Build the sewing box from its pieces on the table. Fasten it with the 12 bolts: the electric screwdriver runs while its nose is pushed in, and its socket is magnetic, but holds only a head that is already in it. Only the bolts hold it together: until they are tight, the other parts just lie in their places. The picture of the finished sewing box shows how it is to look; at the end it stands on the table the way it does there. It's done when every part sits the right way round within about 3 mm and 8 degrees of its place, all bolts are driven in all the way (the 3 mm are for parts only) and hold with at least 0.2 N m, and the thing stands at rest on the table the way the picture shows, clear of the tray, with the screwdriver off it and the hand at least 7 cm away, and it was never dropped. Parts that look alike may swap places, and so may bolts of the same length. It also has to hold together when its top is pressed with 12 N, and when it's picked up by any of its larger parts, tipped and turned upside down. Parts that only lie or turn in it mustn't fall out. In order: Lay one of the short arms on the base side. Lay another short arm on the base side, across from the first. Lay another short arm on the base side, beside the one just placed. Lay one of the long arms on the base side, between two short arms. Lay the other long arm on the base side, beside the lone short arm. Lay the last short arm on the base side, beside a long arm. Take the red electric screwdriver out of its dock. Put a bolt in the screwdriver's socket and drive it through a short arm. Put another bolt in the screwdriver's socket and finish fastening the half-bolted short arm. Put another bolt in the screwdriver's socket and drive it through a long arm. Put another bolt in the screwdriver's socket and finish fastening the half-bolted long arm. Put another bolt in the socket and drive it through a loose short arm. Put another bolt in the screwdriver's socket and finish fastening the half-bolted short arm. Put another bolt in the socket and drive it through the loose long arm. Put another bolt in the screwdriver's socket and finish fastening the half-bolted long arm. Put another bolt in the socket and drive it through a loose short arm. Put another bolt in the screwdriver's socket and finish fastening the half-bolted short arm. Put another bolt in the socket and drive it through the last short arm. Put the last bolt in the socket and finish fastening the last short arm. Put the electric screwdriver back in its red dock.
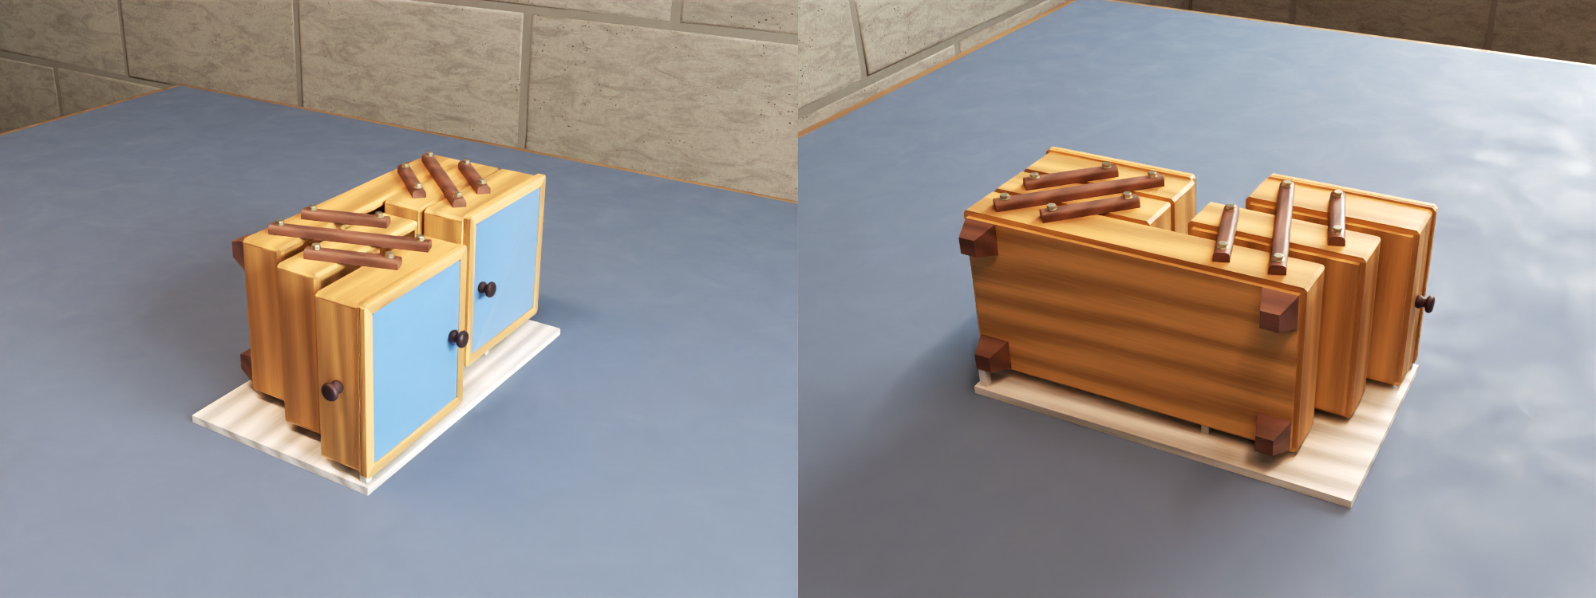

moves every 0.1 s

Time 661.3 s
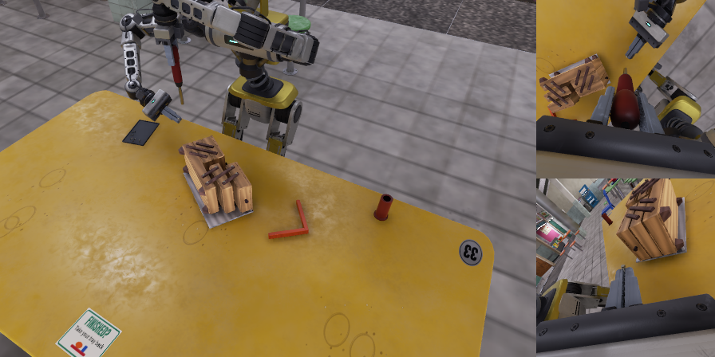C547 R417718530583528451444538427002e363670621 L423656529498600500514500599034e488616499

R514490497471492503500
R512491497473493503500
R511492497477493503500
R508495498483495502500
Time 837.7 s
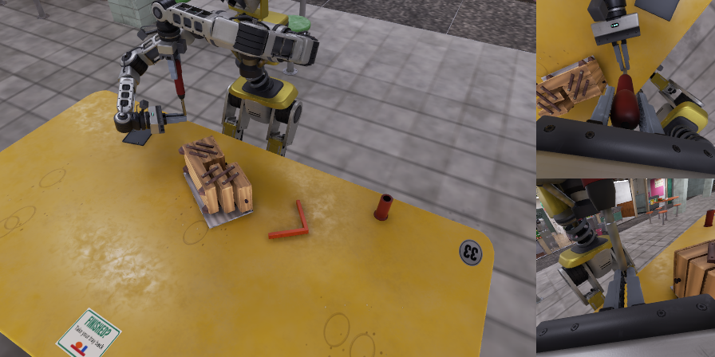C547 R424713529595512529529500404014e368689583 L423669529498600500514501599034e488621496

hold
hold
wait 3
R498501499 L500498500
R494501498 L500497500
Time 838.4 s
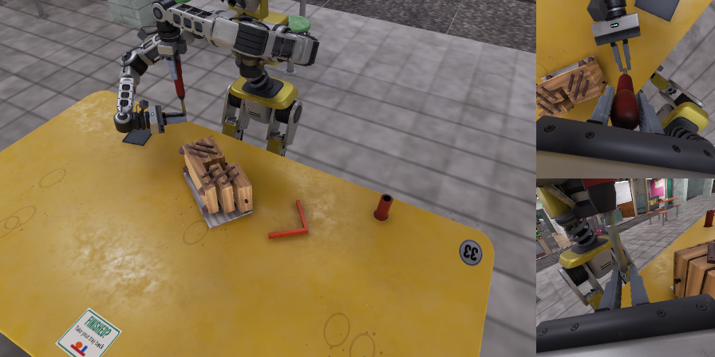C547 R423713529595512529529500404014e368689583 L423669529498600500514501599034e488621496

R486502498500500502500 L500494500
R477504500499500505500 L501491500
R470508504498500512500 L502489496
R465513509497501520500 L504489489
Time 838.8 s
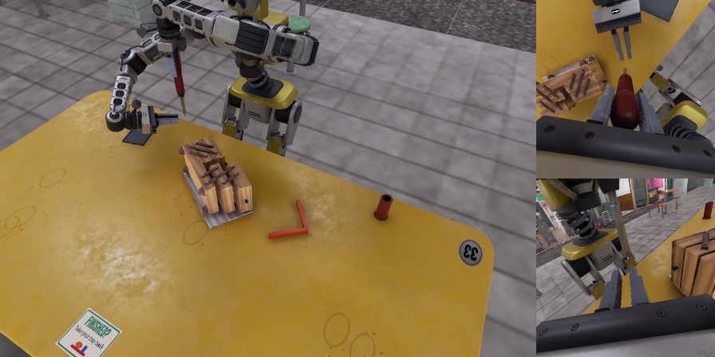C547 R414715529594520529529501404014e367686583 L423666529498600500514501599034e488620496

R462516514496501525500 L506492479
R461518518495501527500 L508496470
R461518519495502528500 L509500463
R459517518494502529500 L510503460
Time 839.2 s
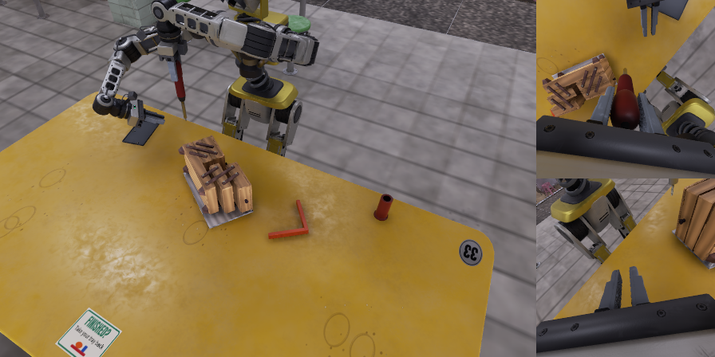C547 R398723536579556524525506403014e362678594 L426665517498600500514501599034e494621491

R458516518494502529500 L511503458
R458516519494503529500 L512501458
R458515519494504529500 L512500459
R457513518493503529496 L513501460
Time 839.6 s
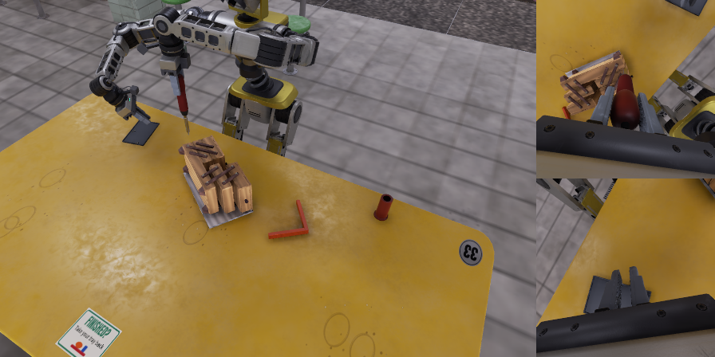C547 R380730544549586514518506402014e360670607 L431666499498600500514501599034e502624485

R457513517493503528500 L512503465
R458513517493504527500 L510505471
R463514515493503524506 L507505480
R471515512495502520500 L504504489
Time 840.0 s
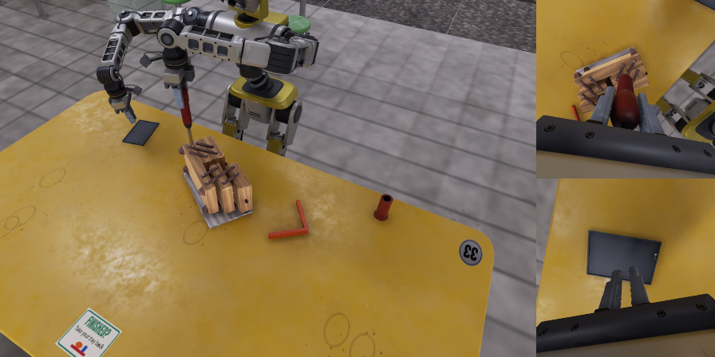C547 R362735551512599503512502401009e361664619 L435668486498600500514500599034e507627482

R481514508497502513500 L501502496
R491511504498501506500
R497506501
hold
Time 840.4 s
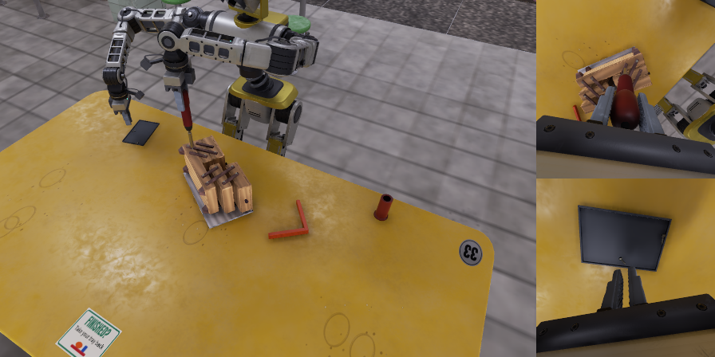C547 R357740553500600500510500401010e362663622 L436669485498600500514501599034e507628481

R500501500
hold
R500500500
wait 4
L500499500
hold
hold
hold
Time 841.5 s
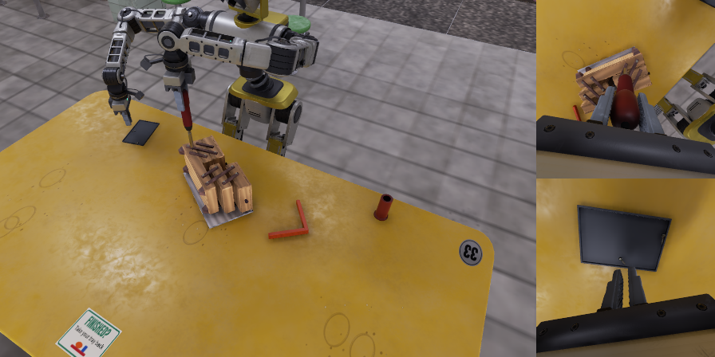C547 R357740553500600500510500401010e362663622 L435669485498600500514501599034e507628481

hold
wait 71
R502495496500498500500
R505485487499492500500
R509472477499485499500e496499485
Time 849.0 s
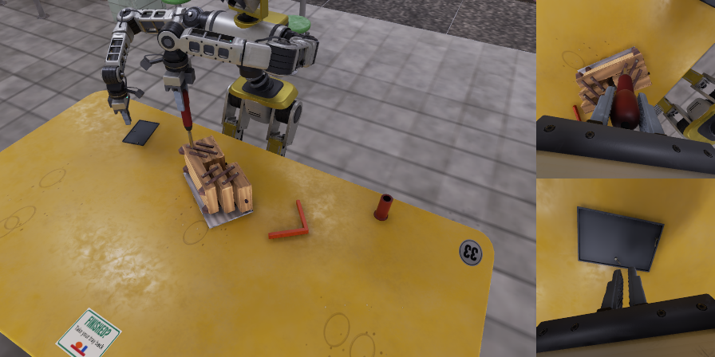C547 R358736550501600499518499402010e362663621 L435669485498600500514501599034e507628481

R513460470500479499500
R516451468500474499500e494496474
R517448472500472500500
R515450479500474501500
